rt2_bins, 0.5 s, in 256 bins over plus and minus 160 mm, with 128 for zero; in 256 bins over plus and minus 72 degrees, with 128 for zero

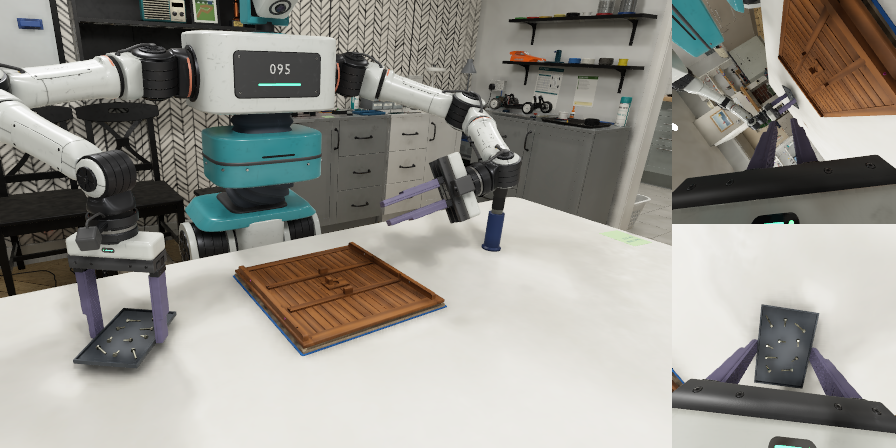R 402 -382 27, 0 0 -100, -57 -82 0, 96. L 460 86 179, -18 -95 -26, 47 16 -87, 25. Base. Camera 1107 -431 457, -80 49 -35, 51 86 3

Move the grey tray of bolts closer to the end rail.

0 128 172 123 128 128 128 84 128 128 128 128 128 128 204 128 128 128
